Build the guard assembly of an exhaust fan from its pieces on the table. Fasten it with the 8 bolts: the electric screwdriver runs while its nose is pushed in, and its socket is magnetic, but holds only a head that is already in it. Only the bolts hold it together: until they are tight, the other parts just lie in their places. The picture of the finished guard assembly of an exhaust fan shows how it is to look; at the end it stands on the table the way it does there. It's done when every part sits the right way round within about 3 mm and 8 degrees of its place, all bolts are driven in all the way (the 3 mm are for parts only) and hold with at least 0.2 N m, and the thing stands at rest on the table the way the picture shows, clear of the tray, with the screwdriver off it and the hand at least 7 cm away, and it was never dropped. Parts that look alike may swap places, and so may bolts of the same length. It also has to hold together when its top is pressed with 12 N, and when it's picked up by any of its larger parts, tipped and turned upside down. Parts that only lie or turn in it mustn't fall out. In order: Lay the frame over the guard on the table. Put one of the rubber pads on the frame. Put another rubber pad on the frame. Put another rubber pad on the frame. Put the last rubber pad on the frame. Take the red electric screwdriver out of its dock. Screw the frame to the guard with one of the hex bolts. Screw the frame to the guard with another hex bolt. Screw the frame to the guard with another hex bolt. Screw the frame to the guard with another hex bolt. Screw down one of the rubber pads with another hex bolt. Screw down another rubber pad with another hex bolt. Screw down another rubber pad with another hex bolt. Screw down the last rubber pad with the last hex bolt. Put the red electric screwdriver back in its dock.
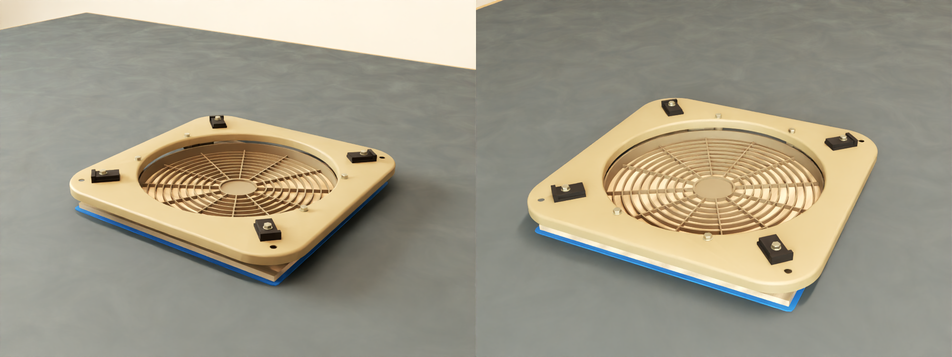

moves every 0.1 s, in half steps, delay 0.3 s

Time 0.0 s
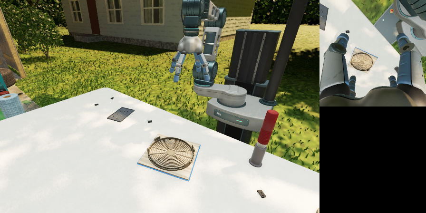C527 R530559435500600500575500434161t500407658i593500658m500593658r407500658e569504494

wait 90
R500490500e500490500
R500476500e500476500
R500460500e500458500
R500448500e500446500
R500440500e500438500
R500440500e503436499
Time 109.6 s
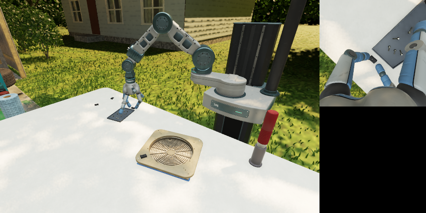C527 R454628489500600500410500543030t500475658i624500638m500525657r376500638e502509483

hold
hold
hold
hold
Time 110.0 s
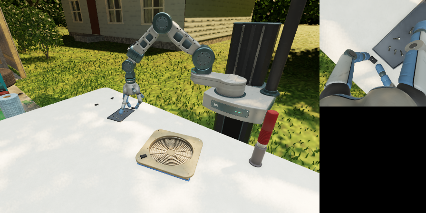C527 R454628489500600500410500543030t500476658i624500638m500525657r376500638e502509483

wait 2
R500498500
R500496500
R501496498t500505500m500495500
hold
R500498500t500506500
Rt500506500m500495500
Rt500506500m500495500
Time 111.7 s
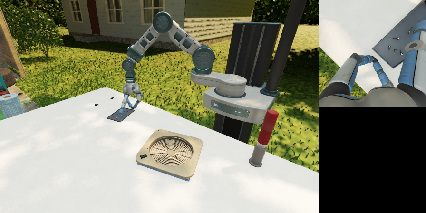C527 R454627489500600500410500543008t500488658i624500638m500515658r376500638e502508483

Ri493500506r507500505
Ri493500505m500482490r507500505
Ri493500505r507500505
Ri493500505r507500505
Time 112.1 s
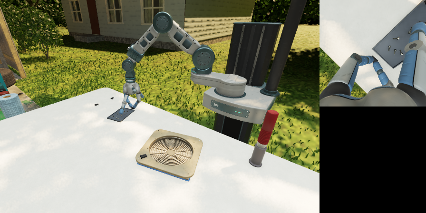C527 R455627489500600500410500543005t500490657i619500643m500514657r381500643e502508483

Ri493500505r507500505
Ri493500505r507500505
R500496500i493500504r507500504
R500490500i496500502r507500504
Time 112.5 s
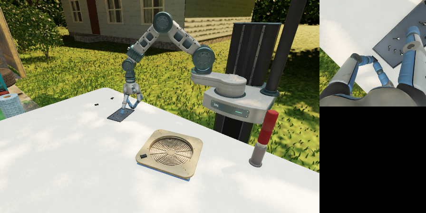C527 R455627489500600500410500543005t500490657i611500648m500514657r389500648e502508483

R500486500r504500502
R500486500i497500502r504500502
R500486500i496500502r504500502
R500486500
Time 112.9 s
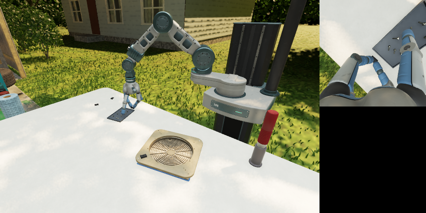C527 R454626489500600500410500543005t500490657i604500653m500514657r397500653e503507483

Ri499500500r503500501
Ri498500501
Ri497500501
hold
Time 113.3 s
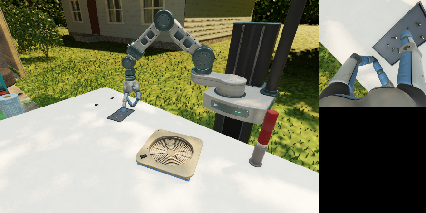C527 R454623489500600500410500543005t500490657i601500655m500514657r400500655e504506483

hold
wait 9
R501496498
R501478498
R502456496500498500500
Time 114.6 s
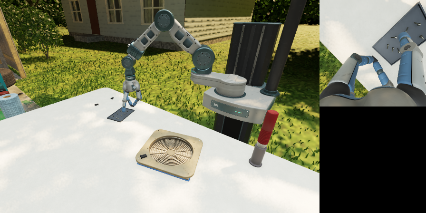C527 R454623489500600500410500543005t500490657i597500656m500514657r402500656e504506483

R519450476500494500500
R542460450501488498500
R560478430501482498500
R565492424501480498500
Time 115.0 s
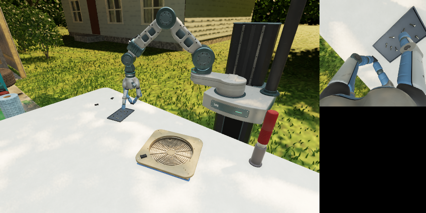C527 R456616488500600500409500541005t500490657i597500656m500514657r402500656e508501482

R567500425501480498500
R566502422500480496500
R565500421500480496500
R562498422499480497500
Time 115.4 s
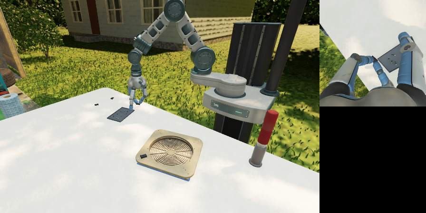C527 R467613475500600501405500530005t500490657i597500656m500514657r402500656e515495476

R564500423499480497500e531486467
R568504423499480497500
R568506423499482497500
R568504418499482497500
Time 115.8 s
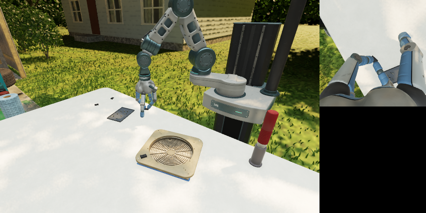C527 R481613458502600501401502516005t500490657i597500656m500514657r402500656e521491467

R570500419499480497500e529492470
R573496423499480497500e534496482
R572496428499480497500e531502485
R569500426499480497500e525506479
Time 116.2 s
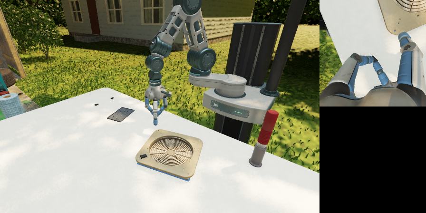C527 R497614440503600502400503501005t500490657i597500656m500514657r402500656e529488458

R567502425499480497500
R567502425500480496500e521508466
R566502422497480496500
R570500424497480496500
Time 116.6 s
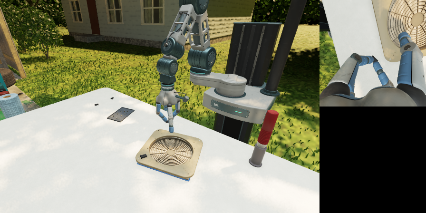C527 R512614425504600503401504486005t500490657i597500656m500514657r402500656e534488453

R569502426499480497500
R567506429499480497500e516508452
R558508438499484497500
R544508451499488497500
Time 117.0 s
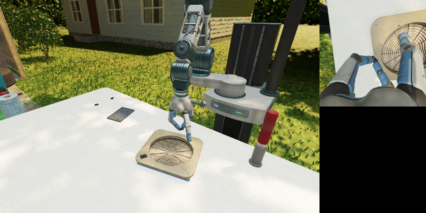C527 R526614409505600503404506472005t500490657i597500656m500514657r402500656e539489444

R530510464498492499500
R518512478498494499500
R509510491
R503510499
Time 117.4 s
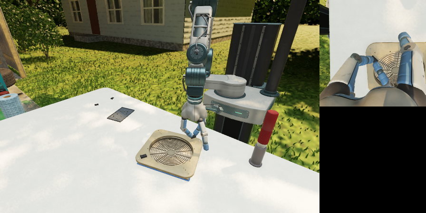C527 R536616398506600503407507463005t500490657i597500656m500514657r402500656e541491435

hold
R501504503
hold
R500502500
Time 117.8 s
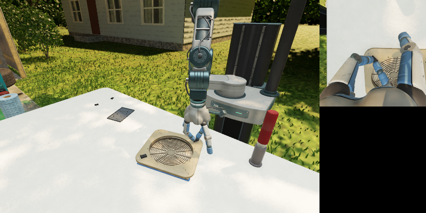C527 R537618397506600503408507462005t500490657i597500656m500514657r402500656e541492433

hold
hold
hold
hold
hold
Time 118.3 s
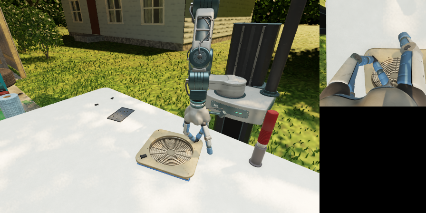C527 R537618397506600503408507462005t500490657i597500656m500514657r402500656e541492432

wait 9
R499502502
R499504502500502500500
R499506502
R500504500500502500500
R500504500
R502504501
R500502500
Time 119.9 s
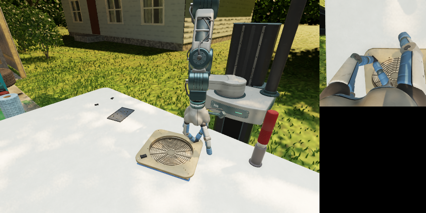C527 R537619397506600503407507463005t500490657i597500656m500514657r402500656e541492432

R496502500
R497500501
R499500502
hold
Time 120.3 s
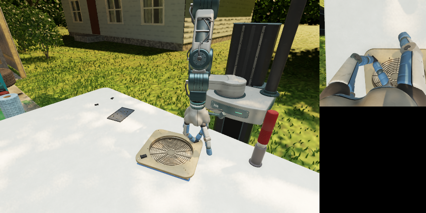C527 R537620397506600503407507463005t500490657i597500656m500513657r402500656e541493431

R499502497
R496502498
R497500501
hold
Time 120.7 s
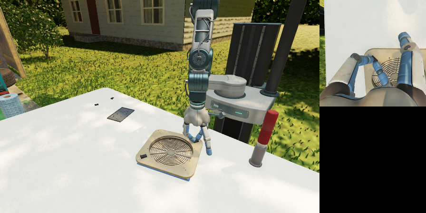C527 R537620397506600503407507463005t500490657i597500656m500513657r402500656e541493431

R500500500
R503500499499500502500
R502502501497500505500
R502502501497500505500
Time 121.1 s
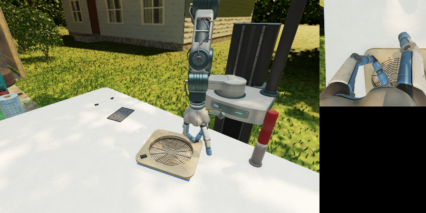C527 R537620397506600503407507463004t500489657i597500656m500512657r402500656e540493431

hold
hold
hold
hold
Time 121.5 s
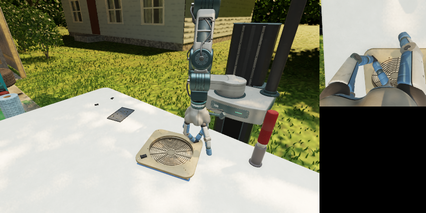C527 R537620397504600501407504463004t500489657i597500656m500513657r402500656e542492432

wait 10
Rm500484490
Rt500507496i507500497m500488493r493500497
Rt500501499i515500492m500496498r485500491
Rt500496500i522500486m500502500r480500488
Rt500495501i519500487m500503501r485500490
Rt500495501i513500490r487500490
Rt500496501i508500493m500503501r491500492
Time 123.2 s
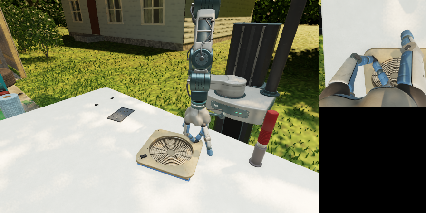C527 R537620397504600501407504463005t500489657i609500650m500512657r391500649e542492432

R500498500m500503501
R500496500t500500501
R500492500t500501500
R500490500t500495500m500507500
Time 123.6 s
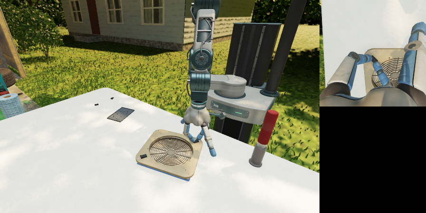C527 R537620397504600501407504463012t500484657i623500639m500515657r377500639e542492432

R500490500t500491499m500509500
R500492500t500492500
R500494500
R501496498
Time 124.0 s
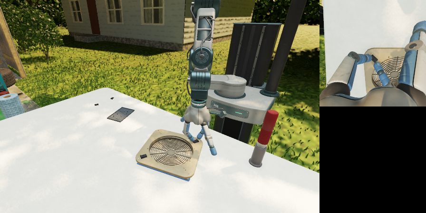C527 R537618398504600501407504463021t500480658i624500638m500520657r376500638e542491433

hold
hold
hold
hold
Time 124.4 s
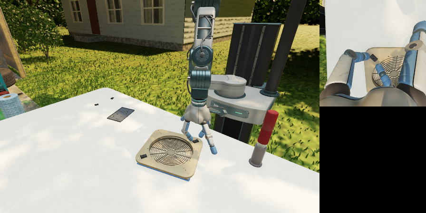C527 R537617397504600501407504463030t500476658i624500638m500525658r376500638e542491434

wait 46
R499486502
R497466505
R484458526
R465466554
R450482577e501492575
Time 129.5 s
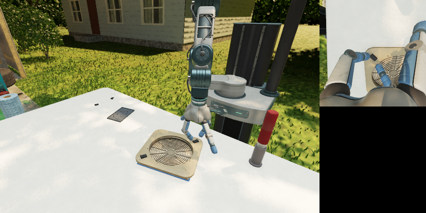C527 R537614398504600501407504463030t500476658i624500638m500525658r376500638e543489437

R443492590
R443498590502500501500
R442500592
R443504590e492502553
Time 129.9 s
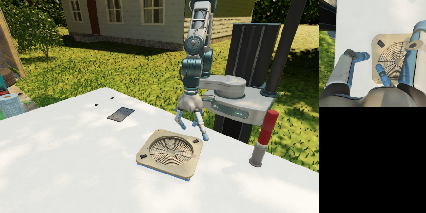C527 R528610412504600501407504463030t500476658i624500638m500525658r376500638e543487452

R442504584
R447504587
R449504584
R449500584
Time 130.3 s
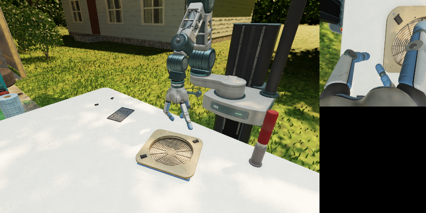C527 R516609430504600501407504463030t500476658i624500638m500525658r376500638e542487463

R449498588
R444500588
R441502586
R442502587
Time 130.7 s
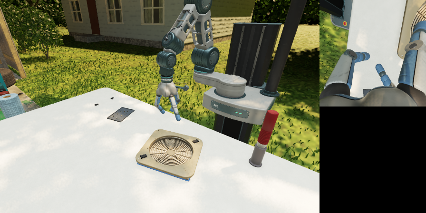C527 R505610448504600501407504463030t500476658i624500638m500525658r376500638e540488471

R447500587
R446498585
R443498585
R439500585
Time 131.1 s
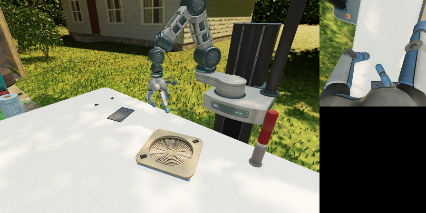C527 R493610466504600501407504463030t500476658i624500638m500525658r376500638e535490478

R439500585e469524540
R441500582
R445500582
R445502577
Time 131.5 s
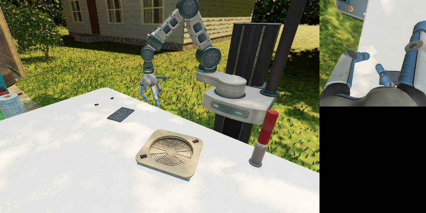C527 R482610482504600501407504463030t500476658i624500638m500525658r376500638e531492484

R451500571
R461500561
R468500547
R481500528
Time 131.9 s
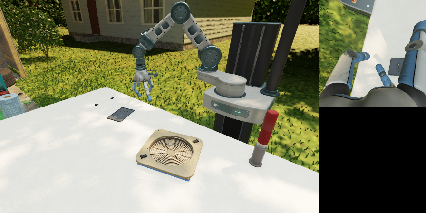C527 R471610498504600501407504463030t500476658i624500638m500525658r376500638e524498492

R491500513
hold
hold
hold
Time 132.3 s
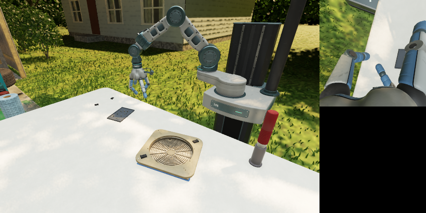C527 R465610507504600501407504463030t500476658i624500638m500525658r376500638e519502496

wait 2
R499500497 B500500504
R498500490500498500500 B500500510
R495500479500496500500 B500500518
R493500471500494500500 B500500525
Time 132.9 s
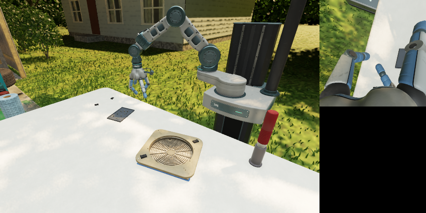C527 R465610507504600501407504463030t500476658i624500638m500525658r376500638e519502496

R492500468500494500500 B500500531
R494500469500494500500 B500500537
R495500470500494500500 B500500543
R497500471500494500500 B500500549
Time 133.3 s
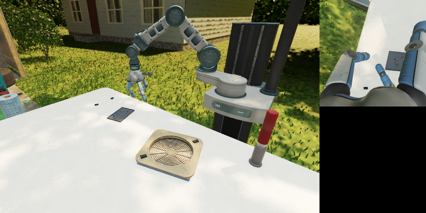C527 R461610492503600502411504454030t500476658i624500638m500525658r376500638e517502488

R497500471500494500500 B500500554
R499498472500494500500 B500500559
R500498475500494500500 B500500564
R501500478500496500500 B500500568
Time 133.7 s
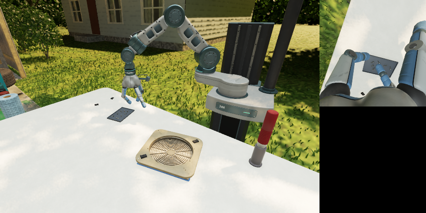C527 R459610466503600502422504438030t500476658i624500638m500525658r376500638e514501472

R502500479500496500500 B500500572
R504500480500496500500 B500500576
R505500482500496500500 B500500579
R506500485 B500500581
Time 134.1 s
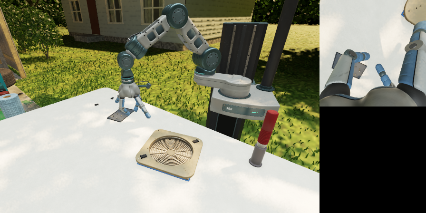C527 R463610433503600503439504421030t500476658i624500638m500525658r376500638e515501452

R504500488500498500500 B500500582
R505500491e502504501 B500500584
R504500493500498500500 B500500585
R505500496500498500500 B500500586
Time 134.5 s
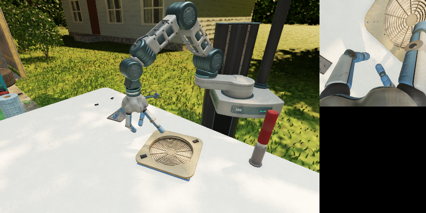C527 R476610398502600504461504408030t500476658i624500638m500525658r376500638e521501430

B500500585
B500500584
R498498504 B500500582
R495498504 B500500580
